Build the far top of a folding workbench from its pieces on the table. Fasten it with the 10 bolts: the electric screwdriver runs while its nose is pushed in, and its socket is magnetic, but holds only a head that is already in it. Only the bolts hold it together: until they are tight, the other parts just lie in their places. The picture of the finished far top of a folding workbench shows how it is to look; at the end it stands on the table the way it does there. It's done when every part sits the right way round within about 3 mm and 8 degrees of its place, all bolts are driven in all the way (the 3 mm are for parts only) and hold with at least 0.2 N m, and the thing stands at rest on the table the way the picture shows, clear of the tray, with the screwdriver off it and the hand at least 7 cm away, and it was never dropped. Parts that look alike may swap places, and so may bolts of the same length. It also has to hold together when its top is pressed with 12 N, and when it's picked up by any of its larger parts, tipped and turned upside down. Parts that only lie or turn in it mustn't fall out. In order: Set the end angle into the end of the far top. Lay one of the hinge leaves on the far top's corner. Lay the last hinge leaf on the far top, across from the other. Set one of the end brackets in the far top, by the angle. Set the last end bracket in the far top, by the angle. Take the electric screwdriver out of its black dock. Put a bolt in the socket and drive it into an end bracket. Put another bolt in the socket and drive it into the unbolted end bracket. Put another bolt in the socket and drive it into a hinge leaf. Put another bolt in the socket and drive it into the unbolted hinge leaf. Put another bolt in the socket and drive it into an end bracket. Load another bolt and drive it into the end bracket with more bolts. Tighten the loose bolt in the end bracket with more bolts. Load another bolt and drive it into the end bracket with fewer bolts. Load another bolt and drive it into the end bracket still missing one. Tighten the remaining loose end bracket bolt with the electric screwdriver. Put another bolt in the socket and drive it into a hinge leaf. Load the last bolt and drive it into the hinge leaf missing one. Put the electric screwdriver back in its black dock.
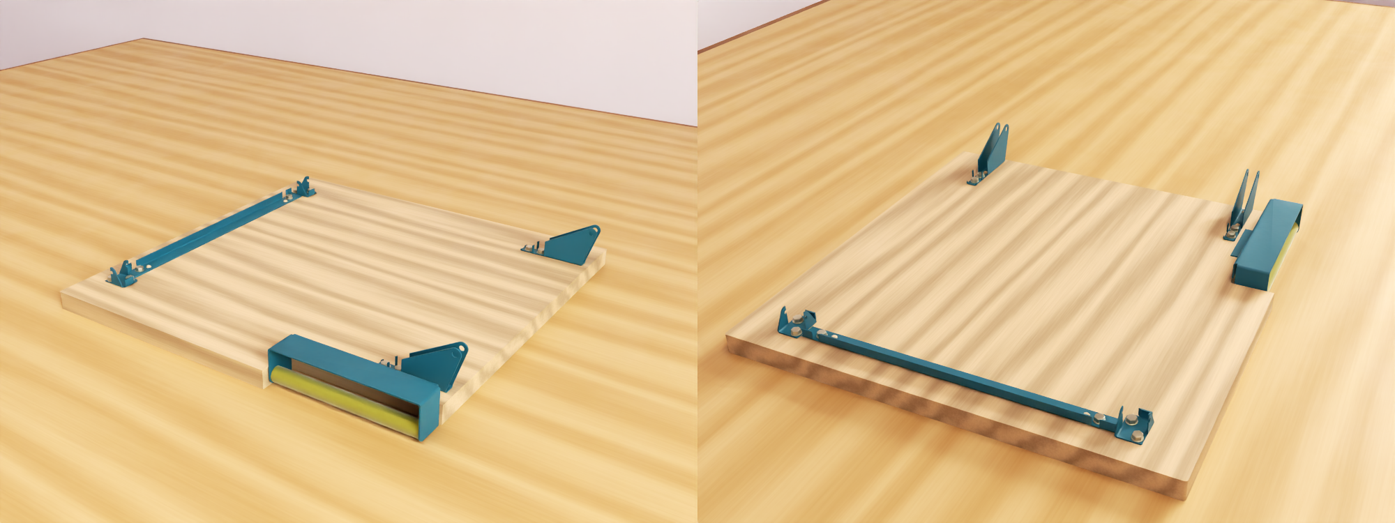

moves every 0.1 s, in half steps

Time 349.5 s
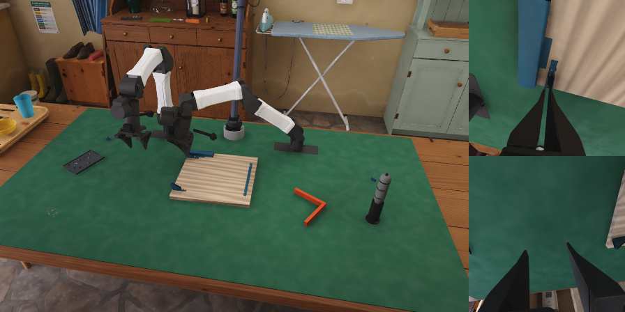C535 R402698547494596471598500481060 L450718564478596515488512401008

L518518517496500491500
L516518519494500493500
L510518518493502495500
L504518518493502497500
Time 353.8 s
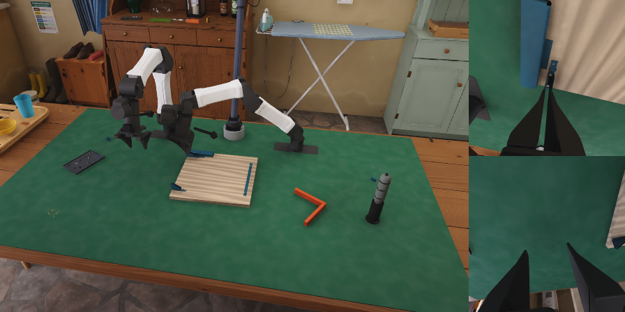C535 R402698547494596471598500481060 L451717564479597513488511401008

hold
hold
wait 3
L498502498
hold
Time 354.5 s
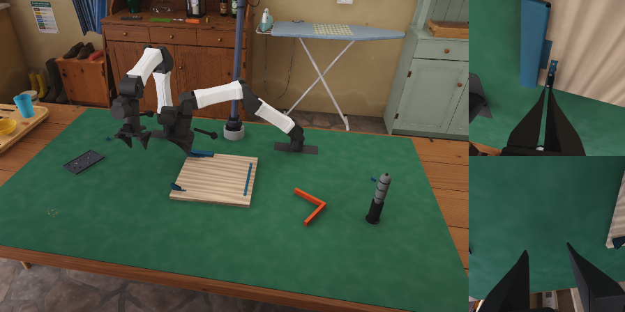C535 R402698547494596471598500481060 L452717564479596516488514402008

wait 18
L500502500
L498508502500502498500
L499512504
hold
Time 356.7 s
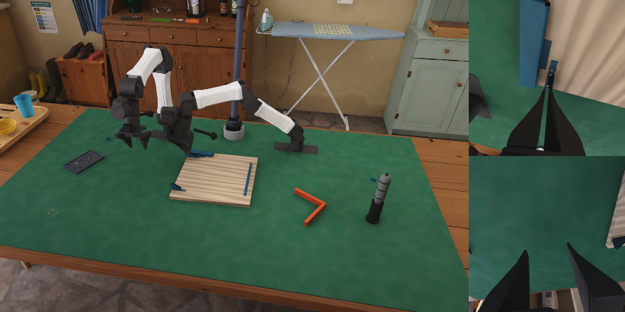C535 R402698547494596471598500481060 L451717564479597516488513402008

L498506502498500500500
L500508502
L503510503
L504508509502500498500
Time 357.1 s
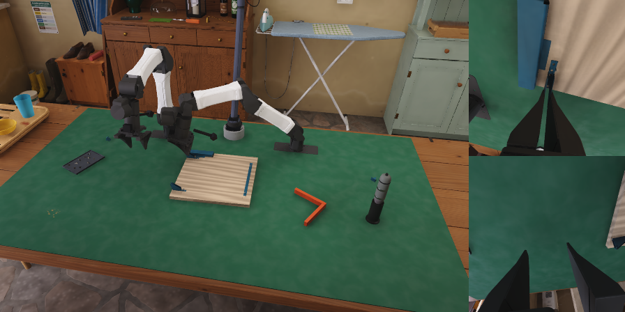C535 R402698547494596471598500481060 L451718564479597515488513402008

L505510513503500497500
L503510516
L502512518505502497500
L498514519
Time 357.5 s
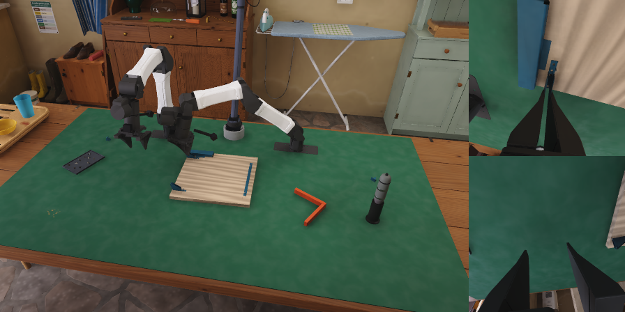C535 R402698547494596471598500481060 L451718564479596515488513402008

L496516519
L503514514505500497500
L510512510505498495500
L515514513503500493500
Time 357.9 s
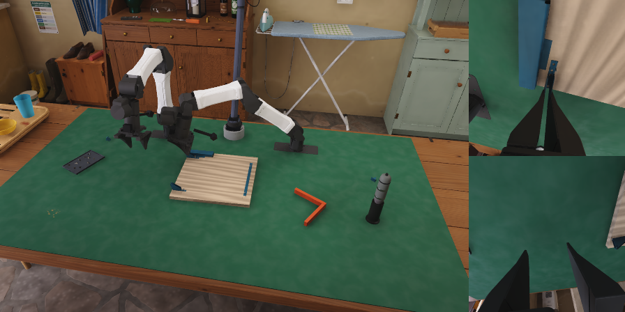C535 R402698547494596471598500481060 L451718564478596515488513402008

L518516518500500492500
L518516517496500491500
L514516517494500493500
L508516519491502496500
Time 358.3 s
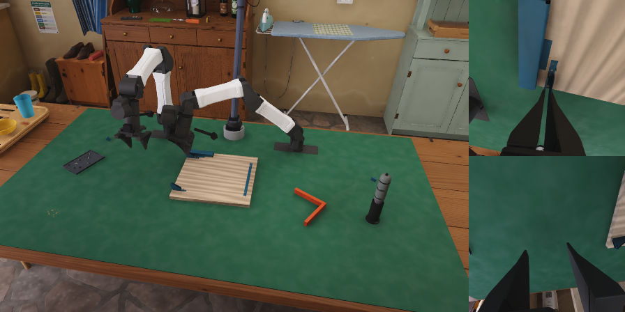C535 R402698547494596471598500481060 L451718565477597510488507401008

L502516518491502498500
L503516512493500497500
L504516507495500497500
L505518505
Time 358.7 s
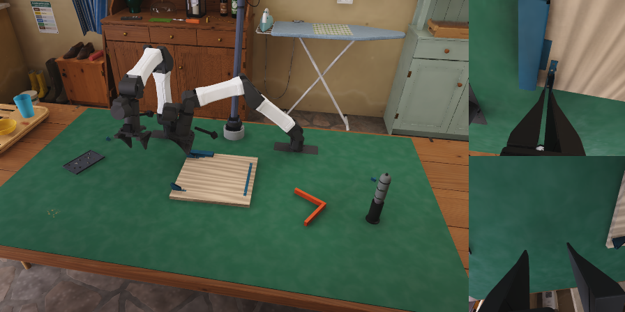C535 R402698547494596471598500481060 L451718565477597504487501401008

L508518507499500496500
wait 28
L505512505
L502504502502500498500
L500496502504500499500
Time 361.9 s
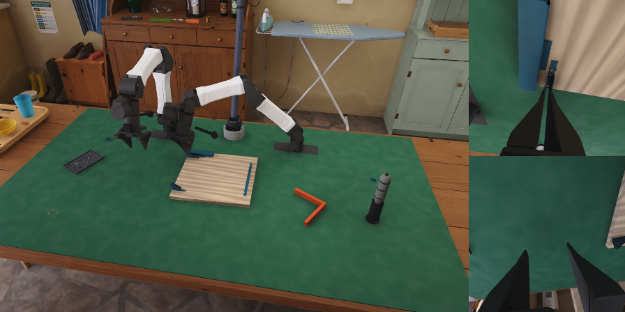C535 R402698547494596471598500481060 L451718564476597503488500401008

L498496498510500498500
L499496496516500497500
L500496492520500496500
L503496493520500496500
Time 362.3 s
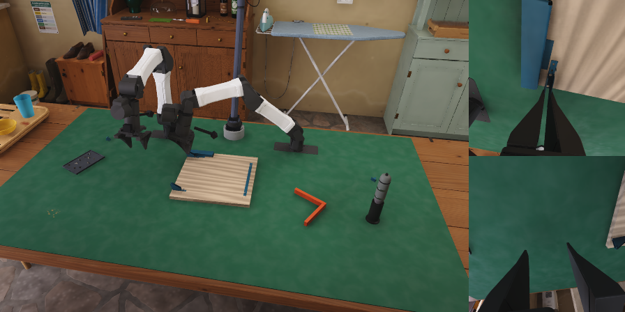C535 R402698547494596471598500481060 L451717564479597511487508401008

hold
hold
hold
hold
L498502498
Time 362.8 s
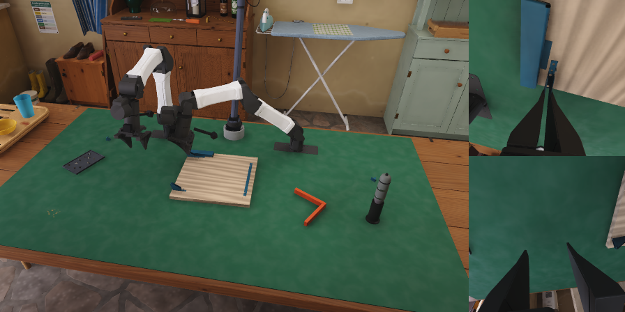C535 R402698547494596471598500481060 L452716564480597515488513402008

hold
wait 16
L502502500500500502500
L502504498
L502506500
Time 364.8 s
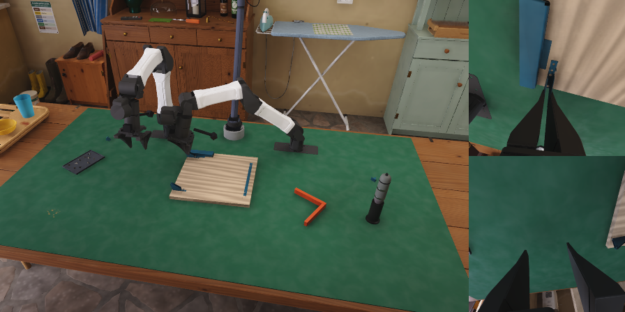C535 R402698547494596471598500481060 L451717563479597515488513402008

L500504500
L500504500
L501506504502500500500
L503508514503500497500
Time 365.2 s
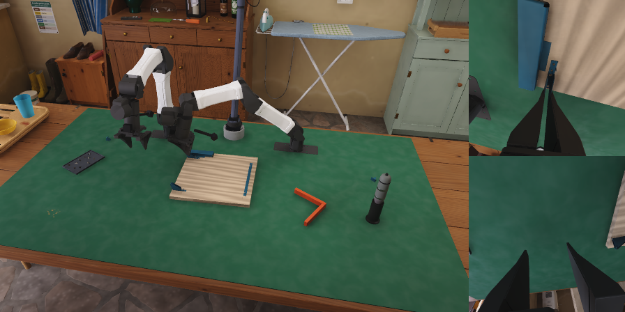C535 R402698547494596471598500481060 L451718564479597515487513402008

L501508516505500497500
L500510518
L498510519506502499500
L496512517
L497514515
L504512509505500497500
L510512510503500495500
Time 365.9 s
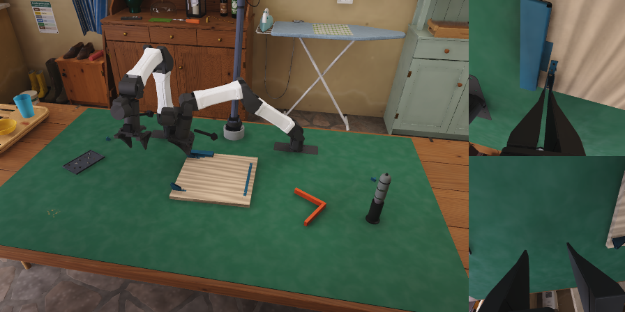C535 R402698547494596471598500481060 L452718565479596516488514402008

L515514513498500492500
L517514513494502493500
L514514515492502493500
L507514515491500496500
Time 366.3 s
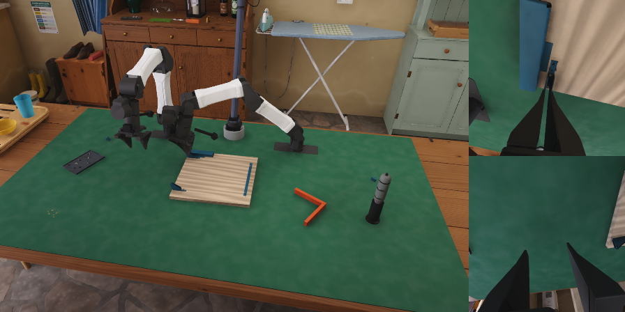C535 R402698547494596471598500481060 L452718565478597511488508401008

L501514514492500500500
L498512511492500500500
L501514506494500499500
L503514503496500499500
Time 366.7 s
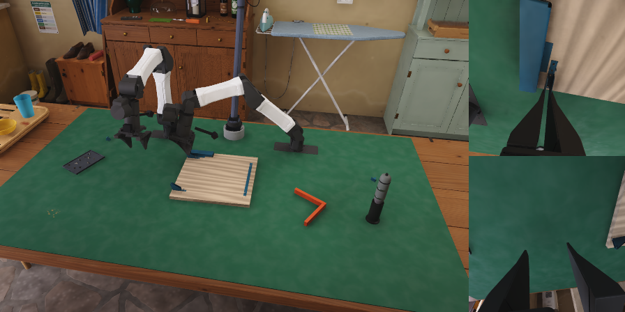C535 R402698547494596471598500481060 L451718565477597505488502401008

L505514503497500497500
hold
hold
L505512503
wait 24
L505510503
L502502502502500498500
L500496500502500500500
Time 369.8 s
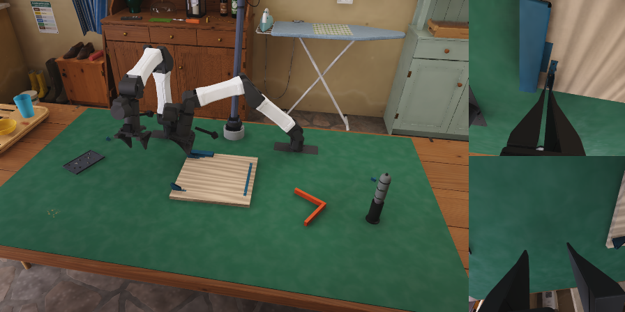C535 R402698547494596471598500481060 L452718564477597504488501401008

L498496498508500498500
L497496497516500497500
L496496493520500496500
L498496492520500498500
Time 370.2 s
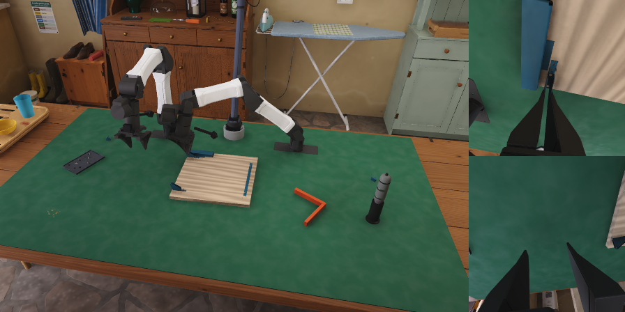C535 R402698547494596471598500481060 L451717564479597511488508401008

hold
hold
L498500498502500500500
hold
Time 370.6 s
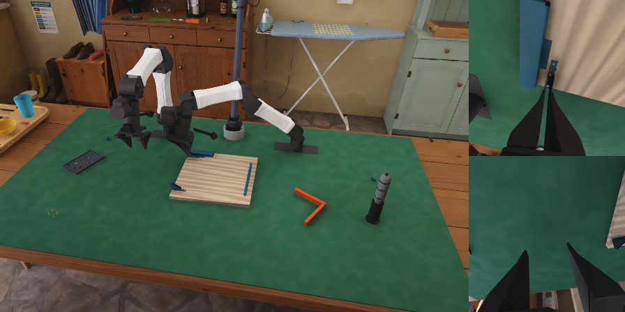C535 R402698547494596471598500481060 L451717564479597515488513402008

hold
hold
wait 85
L500502500500498500500
hold
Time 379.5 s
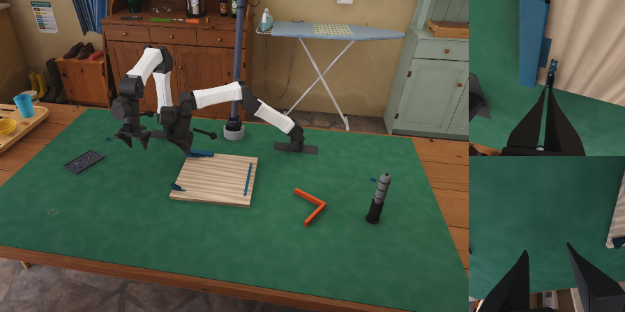C535 R402698547494596471598500481060 L451717564479597515488513402008

L503504495
L503506497
L502506502
L501506504
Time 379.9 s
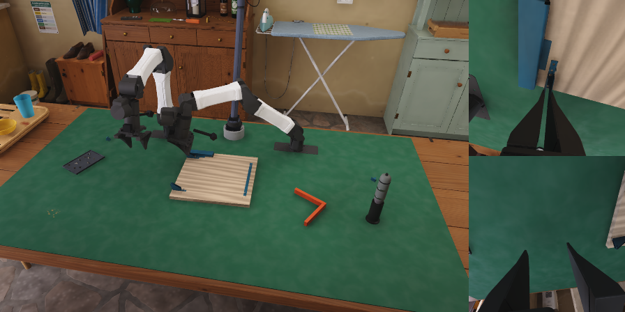C535 R402698547494596471598500481060 L451718564479597515488513402008

L504508507504500499500
L503510514
L502510518505500497500
L500510518
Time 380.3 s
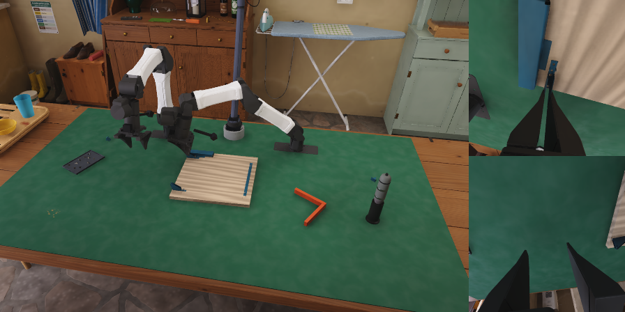C535 R402698547494596471598500481060 L451718564479596516489513402008

L496512519505502497500
L495514515
L500512510503500497500
L508512508
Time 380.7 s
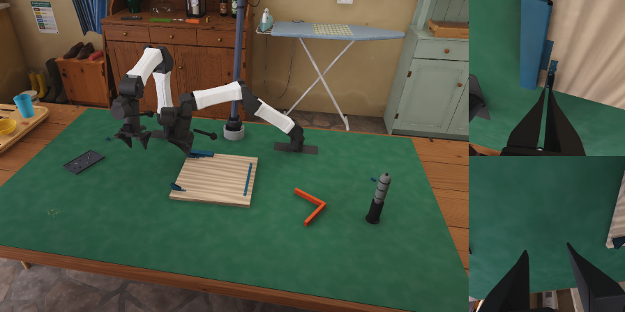C535 R402698547494596471598500481060 L451718565479597516489514402008

L513514512501500494500
L516514515496502493500
L511512514493502495500
L509512514491500498500
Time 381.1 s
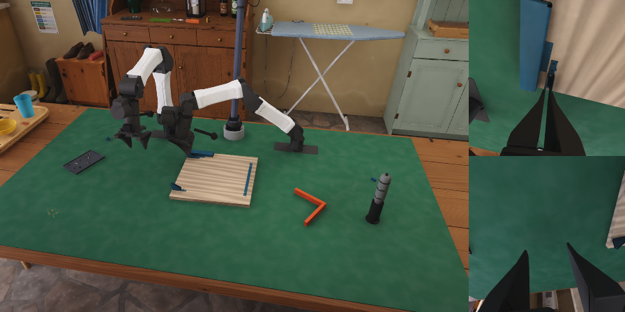C535 R402698547494596471598500481060 L452718565479597511488509401008

L501512514492500500500
L497512513492500500500
L496512509492500500500
L499512504494500499500
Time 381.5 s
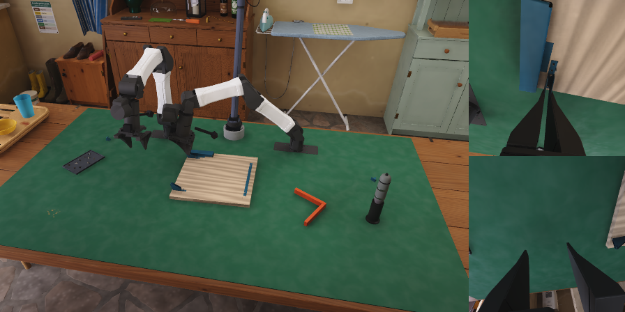C535 R402698547494596471598500481060 L451718565478597505488502401008

L500512502
L503514503500500498500
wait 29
L500510502500500498500
L500504502500500500500
L498500502500500500509
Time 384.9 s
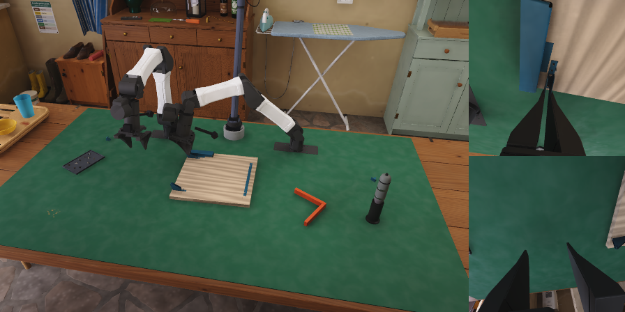C535 R402698547494596471598500481060 L452718565478597504489502401008

L498500502
hold
hold
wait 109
R488500501500504500500 L498498500
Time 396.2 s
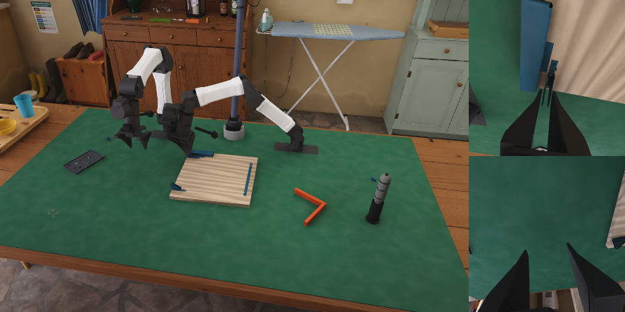C535 R402698547494596471598500481060 L452718565478597504488502401017

R472504504504512499500 L498494500
R445508510506524499500 L498480500
R418512518507536496504 L498466500
R398514531507544496500 L501450496500498500500
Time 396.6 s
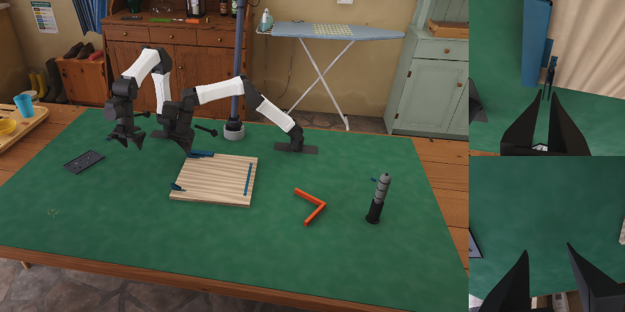C535 R394700548492596475595500470062 L451715565477597504488502401017

R391514542509548496500 L507440484500496498503
R391514555509548496500 L520438463500488498500
R393516562509550494500 L535446437500480498504
R397516570509550494500 L553462413500470498500
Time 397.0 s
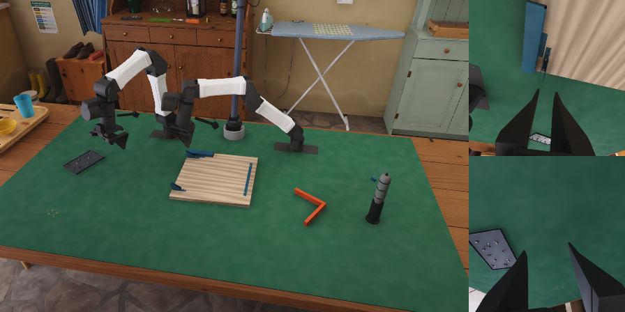C535 R375702556488598482583500444064 L454704559478597503494501400024

R402518577508550492500 L560472399498466500503
R410518583508548492500 L569472397498464502500
R413518591508548492500 L576472399498464502504
R421518595507548492500 L585474403498462500500
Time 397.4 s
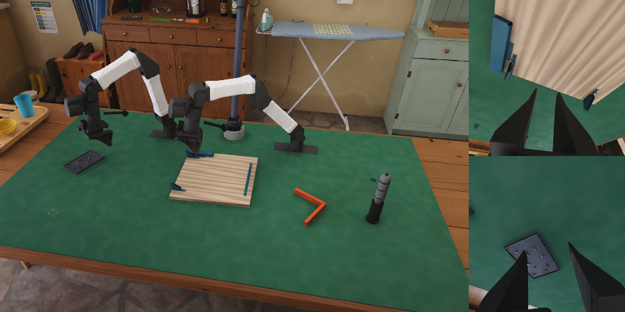C535 R359705570488599491564501423064 L465701542478597498515501401031

R425518598507548492500 L593478410498462500504
R434520602506546490500 L599480417500460500500
R440522607506546490504 L604482422500460500503
R449522612504546491500 L607484429500460498500
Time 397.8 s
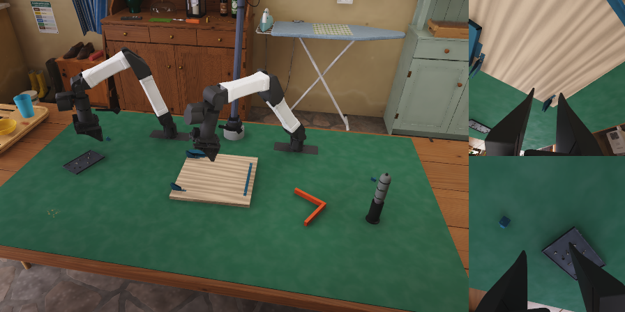C535 R346709587491600497540501409068 L481698527479597492537501407038

R458520609504544491497 L613488436500460498503
R470518595505538493500 L617490444500460500500
R479514574503528493500 L620490451500458500504
R490510547501518496500 L622492459500458500500
